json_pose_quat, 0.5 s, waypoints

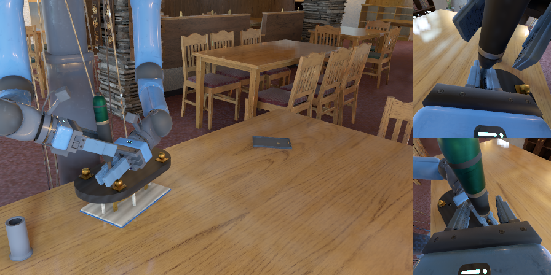R 513 -114 216, 16 89 -42, 99 -15 6, 60. L 526 -130 138, 38 -86 -34, -93 -37 -9, 14. Base. Camera 1291 -403 573, -74 55 -38, 58 81 3
{"right": {"position": [0.513, -0.114, 0.216], "rotation": [0.331, -0.627, -0.563, -0.424], "gripper": 0.060}, "left": {"position": [0.526, -0.130, 0.138], "rotation": [0.291, 0.664, -0.481, 0.493], "gripper": 0.014}, "base": [0.000, 0.000, 0.000]}

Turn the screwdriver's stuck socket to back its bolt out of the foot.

{"left": {"position": [0.527, -0.129, 0.136], "rotation": [0.255, 0.698, -0.432, 0.510], "gripper": 0.000}}
